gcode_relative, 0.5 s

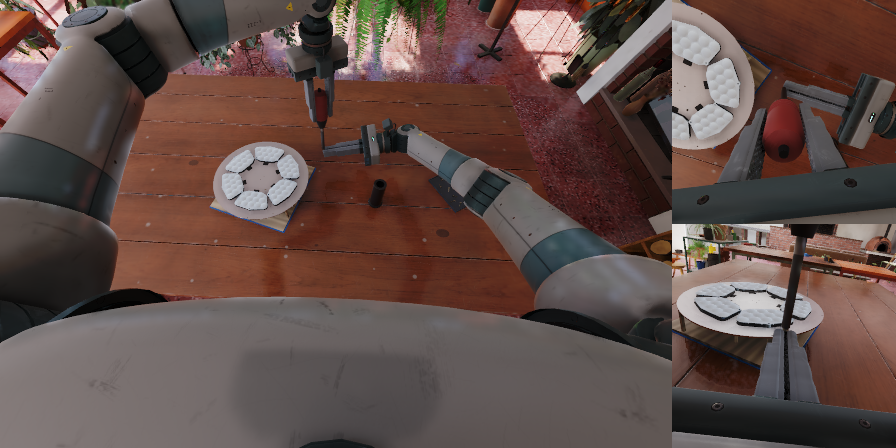R 672 59 95, -9 98 -17, 100 10 0, 2. L 671 69 245, -1 0 -100, 49 -87 -1, 37. Base. Camera 119 3 705, 43 2 -90, 5 -100 0

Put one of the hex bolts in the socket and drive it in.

T1 G91 G1 X0.0 Y0.0 Z0.0 A0.0 B0.0 C0.0 S0.0
T2 G91 G1 X0.2 Y-0.1 Z-6.4 A0.0 B0.0 C0.0 S0.2
